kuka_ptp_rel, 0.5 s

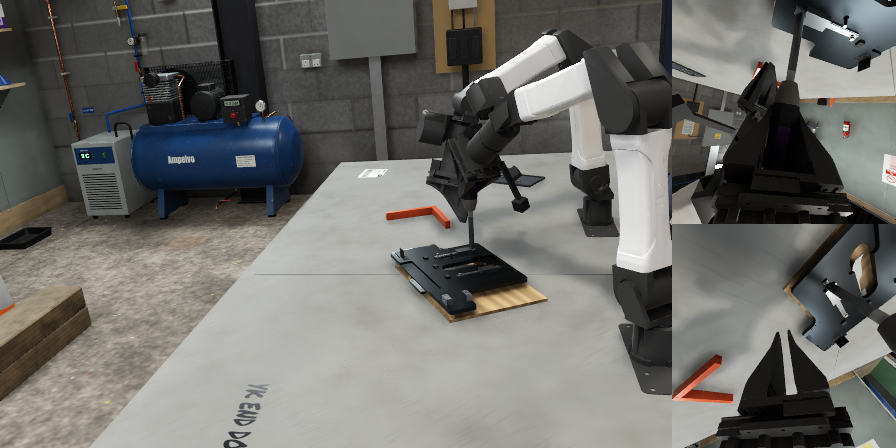R joints 18 6 111 45 79 24, 355 -153 69, 23 27 -94, 4 96 28, 11. L joints 53 6 104 18 90 0, 339 -72 151, 47 -63 -62, 80 60 0, 30. Camera 276 1222 540, 25 -91 -32, -97 -23 -10

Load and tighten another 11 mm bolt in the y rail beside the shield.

L: GRIP(19.7)
